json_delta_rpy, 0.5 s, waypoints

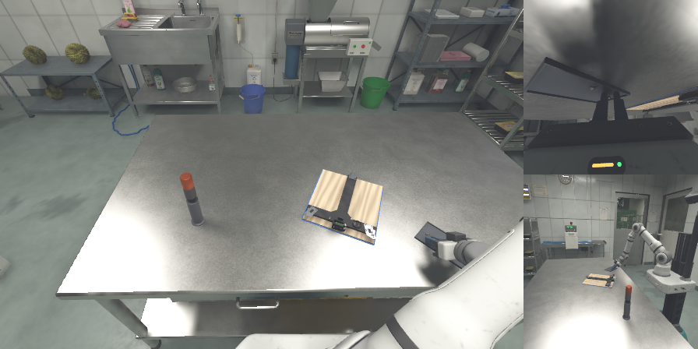R 456 -396 19, 72 6 -69, -8 100 0, 10. Base. Head 0 43. Camera 6 150 731, 73 1 -69, 1 -100 0

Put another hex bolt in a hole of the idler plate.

{"arm": {"position": {"x": 0.0, "y": -0.1, "z": -2.8}, "rotation": {"roll": 0.0, "pitch": 0.3, "yaw": 0.0}, "grip": 0.07}, "base": {"forward": -0.1, "left": 0.0, "turn_left": 0.0}}
